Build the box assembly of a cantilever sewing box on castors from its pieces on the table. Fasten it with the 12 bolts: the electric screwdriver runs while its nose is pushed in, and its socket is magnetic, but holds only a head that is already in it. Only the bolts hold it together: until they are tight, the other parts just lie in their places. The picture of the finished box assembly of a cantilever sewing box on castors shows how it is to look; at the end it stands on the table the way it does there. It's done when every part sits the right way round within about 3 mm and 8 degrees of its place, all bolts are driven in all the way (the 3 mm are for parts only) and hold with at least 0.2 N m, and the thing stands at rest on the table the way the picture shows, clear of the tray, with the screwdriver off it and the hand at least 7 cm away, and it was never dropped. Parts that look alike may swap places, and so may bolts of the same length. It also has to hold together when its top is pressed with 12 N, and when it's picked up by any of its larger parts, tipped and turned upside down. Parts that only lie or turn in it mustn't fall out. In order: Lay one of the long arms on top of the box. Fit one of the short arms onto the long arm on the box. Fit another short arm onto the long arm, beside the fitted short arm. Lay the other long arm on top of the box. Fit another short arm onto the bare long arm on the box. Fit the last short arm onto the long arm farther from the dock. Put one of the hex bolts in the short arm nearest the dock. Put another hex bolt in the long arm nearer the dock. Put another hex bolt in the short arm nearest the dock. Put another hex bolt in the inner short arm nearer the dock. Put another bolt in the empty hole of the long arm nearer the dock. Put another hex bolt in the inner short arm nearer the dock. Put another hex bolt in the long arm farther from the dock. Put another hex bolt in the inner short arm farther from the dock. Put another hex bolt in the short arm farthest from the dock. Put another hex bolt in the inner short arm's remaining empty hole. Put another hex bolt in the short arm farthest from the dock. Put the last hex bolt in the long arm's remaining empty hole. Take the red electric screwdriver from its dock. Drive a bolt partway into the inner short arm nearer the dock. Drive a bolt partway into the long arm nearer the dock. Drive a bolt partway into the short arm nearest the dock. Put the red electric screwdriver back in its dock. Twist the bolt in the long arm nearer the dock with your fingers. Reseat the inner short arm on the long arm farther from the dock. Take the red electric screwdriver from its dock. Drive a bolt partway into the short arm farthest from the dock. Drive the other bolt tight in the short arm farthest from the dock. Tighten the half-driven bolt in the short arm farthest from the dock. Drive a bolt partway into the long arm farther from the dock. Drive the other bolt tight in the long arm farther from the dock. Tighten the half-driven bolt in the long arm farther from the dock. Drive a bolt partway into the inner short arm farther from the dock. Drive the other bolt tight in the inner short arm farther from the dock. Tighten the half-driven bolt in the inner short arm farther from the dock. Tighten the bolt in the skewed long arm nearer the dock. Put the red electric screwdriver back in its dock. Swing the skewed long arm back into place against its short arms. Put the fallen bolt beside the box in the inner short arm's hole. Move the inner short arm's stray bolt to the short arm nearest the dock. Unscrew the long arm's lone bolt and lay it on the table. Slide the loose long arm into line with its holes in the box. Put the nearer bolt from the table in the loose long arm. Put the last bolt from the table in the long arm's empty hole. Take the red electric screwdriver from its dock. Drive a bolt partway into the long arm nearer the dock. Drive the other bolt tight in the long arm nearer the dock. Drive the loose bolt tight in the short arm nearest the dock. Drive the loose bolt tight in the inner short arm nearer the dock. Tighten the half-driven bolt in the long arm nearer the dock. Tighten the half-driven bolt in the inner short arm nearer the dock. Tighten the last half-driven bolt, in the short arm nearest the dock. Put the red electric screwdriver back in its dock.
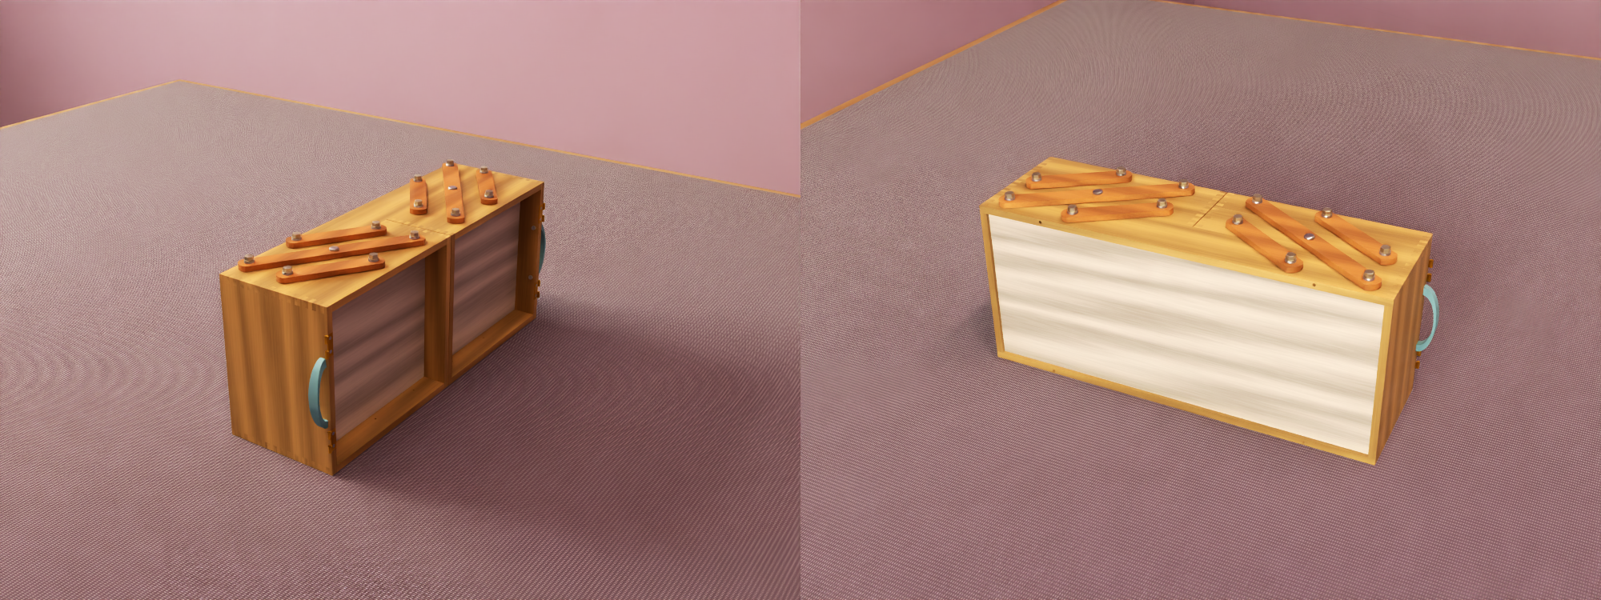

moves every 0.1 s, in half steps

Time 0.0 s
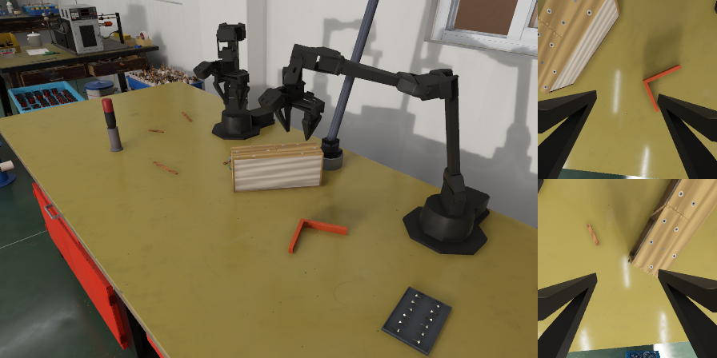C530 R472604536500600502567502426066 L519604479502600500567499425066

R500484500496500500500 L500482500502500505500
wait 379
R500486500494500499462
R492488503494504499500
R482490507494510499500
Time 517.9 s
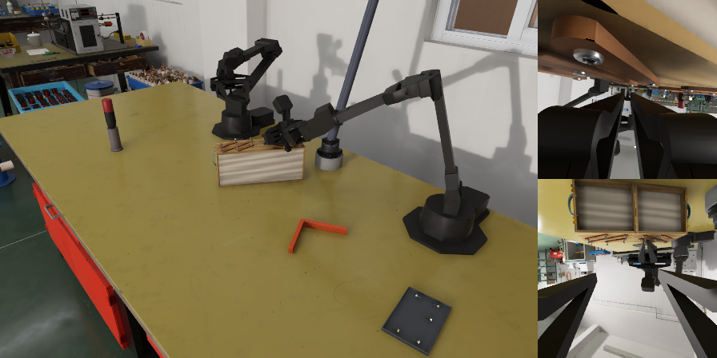C530 R476614574536536414592505540066 L503633546449544574416494446006

hold
L495494496
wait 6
L495492496
L495476498502498505500
L494458499504498506500
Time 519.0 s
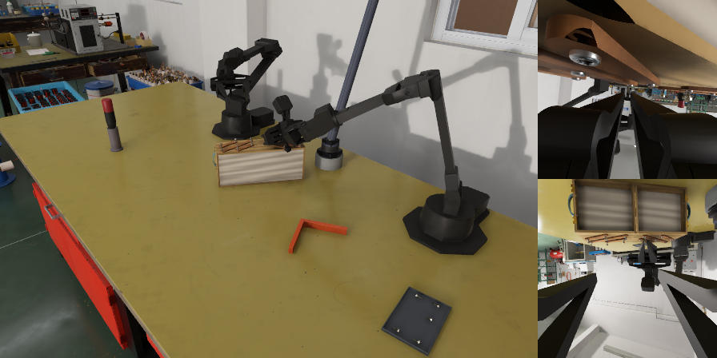C530 R476614574536536414592505540066 L502633546449543574416494446006

L494450499
L493448497505500509500
L495456498503500508500
L495468498504500506500
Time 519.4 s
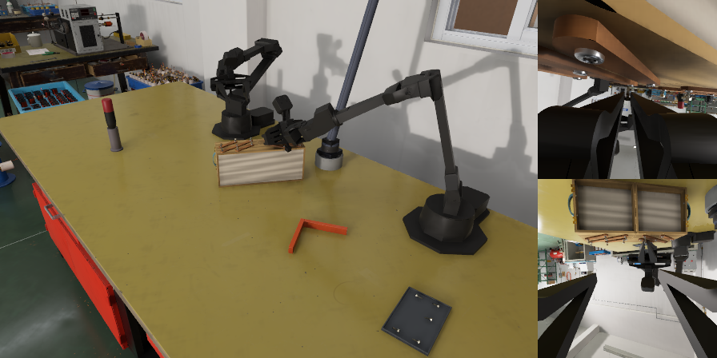C530 R476614574536536414592505540066 L503633546449544574416494446006

L495480498502500505500
L497488497
L497492497503500503500
L497496497
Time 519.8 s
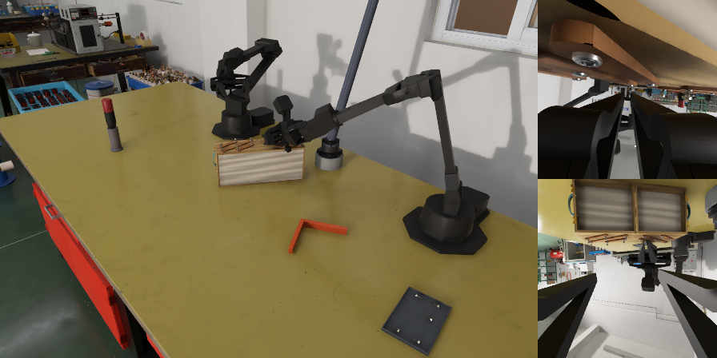C530 R476614574536536414592505540066 L503633546449543574416493446006

hold
hold
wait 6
L495486496501500503500
L495466498502500505500
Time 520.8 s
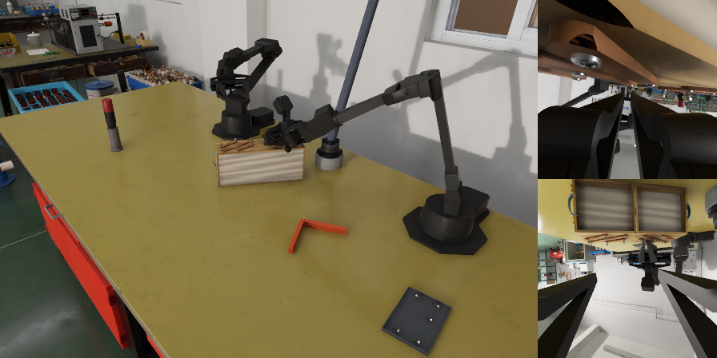C530 R476614574536536414592505540066 L503633546449543575416494446006

L493450497503498508500
L492446499505498509500
L490448498505498509500
L492460499504500506500
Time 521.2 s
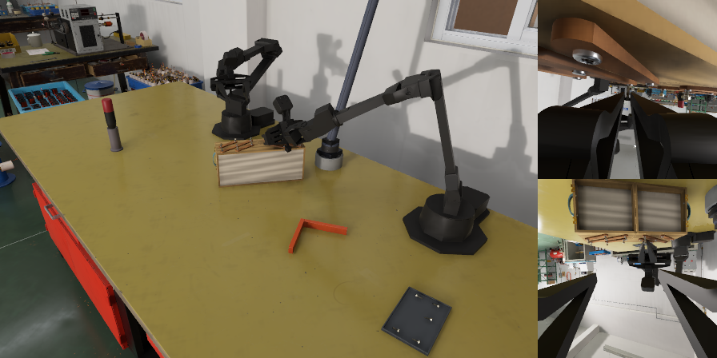C530 R476614574536536414592505540066 L503633546449543574416494446006

L494474499
L494482499503500503500
L495490498
L495494498
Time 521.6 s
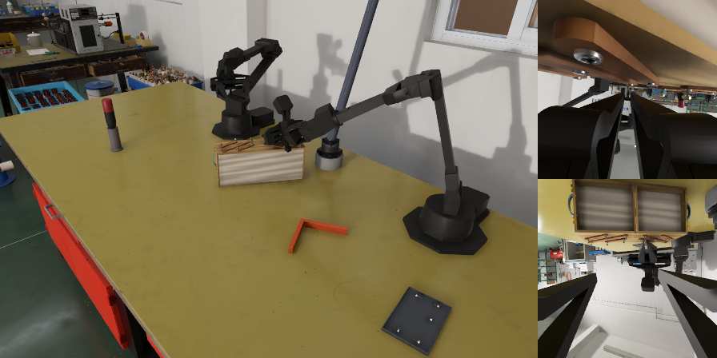C530 R476614574536536414592505540066 L503633546449543574416494446006

hold
hold
hold
hold
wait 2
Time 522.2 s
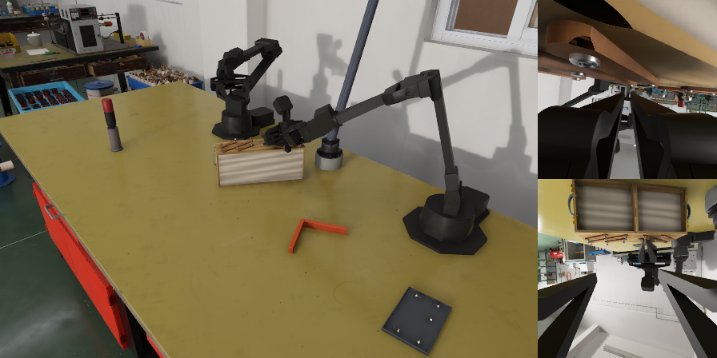C530 R476614574536536414592505540066 L503633546449543575416494446006

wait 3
L495478498503500503500
L490458498504500506500
L490448498
L487444499505498509500
L490452498505498509500
